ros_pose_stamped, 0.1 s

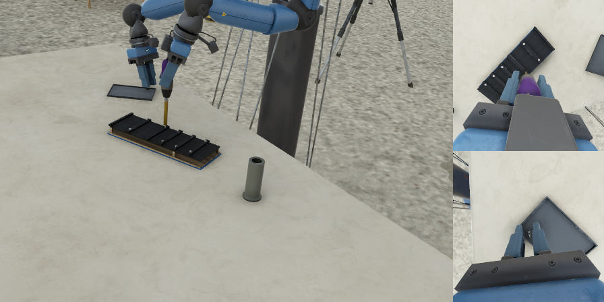R 331 -195 34, -8 33 -94, 97 23 0, 20. L 461 105 178, 29 -18 -94, -54 -84 0, 37. Base. Camera 1222 1280 735, -57 -67 -48, -79 61 9
right_pose: {position: {x: 0.3309, y: -0.1948, z: 0.0335}, orientation: {x: -0.611, y: -0.772, z: -0.107, w: 0.138}}
right_gripper: {position: 0.0199}
left_pose: {position: {x: 0.4608, y: 0.1051, z: 0.1777}, orientation: {x: 0.945, y: -0.279, z: 0.167, w: 0.048}}
left_gripper: {position: 0.0373}
base: {forward: 0.0000, left: 0.0000, turn_left: 0.000}

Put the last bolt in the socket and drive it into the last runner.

right_pose: {position: {x: 0.3308, y: -0.1949, z: 0.0336}, orientation: {x: -0.611, y: -0.772, z: -0.107, w: 0.137}}
right_gripper: {position: 0.0113}
left_pose: {position: {x: 0.4597, y: 0.1051, z: 0.1765}, orientation: {x: 0.945, y: -0.279, z: 0.167, w: 0.048}}
left_gripper: {position: 0.0275}
base: {forward: 0.0000, left: 0.0001, turn_left: 0.000}
